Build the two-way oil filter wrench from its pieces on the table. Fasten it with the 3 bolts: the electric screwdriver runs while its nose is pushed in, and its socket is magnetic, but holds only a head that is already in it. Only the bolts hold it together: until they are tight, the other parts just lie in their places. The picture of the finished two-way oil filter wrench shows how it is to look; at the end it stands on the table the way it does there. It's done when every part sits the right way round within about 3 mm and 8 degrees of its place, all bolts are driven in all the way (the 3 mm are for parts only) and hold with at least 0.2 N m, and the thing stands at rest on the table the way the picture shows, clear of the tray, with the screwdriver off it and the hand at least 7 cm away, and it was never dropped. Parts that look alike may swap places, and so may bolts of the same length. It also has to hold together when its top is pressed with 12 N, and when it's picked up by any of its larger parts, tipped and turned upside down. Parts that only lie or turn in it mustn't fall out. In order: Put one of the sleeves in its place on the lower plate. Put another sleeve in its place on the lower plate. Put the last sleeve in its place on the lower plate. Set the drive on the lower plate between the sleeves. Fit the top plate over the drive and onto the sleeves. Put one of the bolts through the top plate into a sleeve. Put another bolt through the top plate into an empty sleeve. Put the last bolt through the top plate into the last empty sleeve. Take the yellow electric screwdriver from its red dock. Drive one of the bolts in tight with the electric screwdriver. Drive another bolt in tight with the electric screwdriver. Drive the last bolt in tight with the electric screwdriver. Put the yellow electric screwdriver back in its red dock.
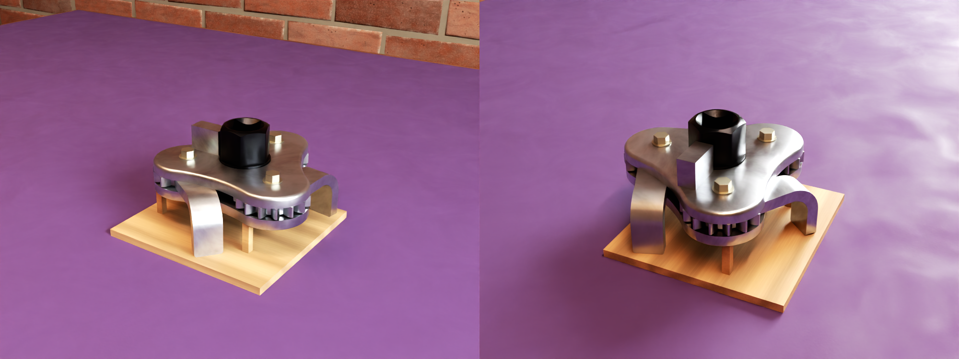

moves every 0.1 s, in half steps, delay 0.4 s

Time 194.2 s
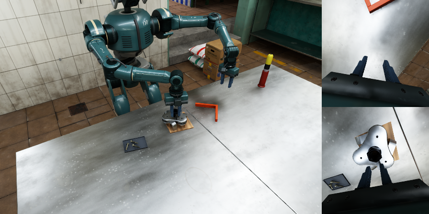C538 R517678460498600495600502505021e442616471 L601680530501600500435500576046e587603601

R460502481485566493500
R461502480486564491500
R462502481486562489500
R464504482485562486500
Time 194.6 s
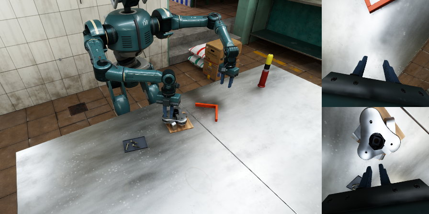C538 R508678455498599486591496459021e434616468 L601680530501600500435500576046e586603601

R464506482485564483500
R464506482485564483500
R464504482485562483500
R467502481486560481500
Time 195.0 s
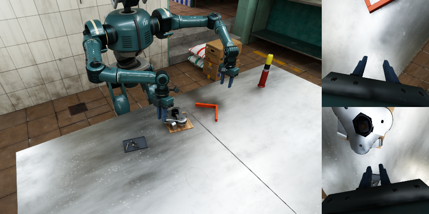C538 R500678451496597477563485424021e426617466 L601680530501600500435500576046e586603601

R467504481485560479500
R464506482483560478500
R466506483483560478500
R467506481484560476500
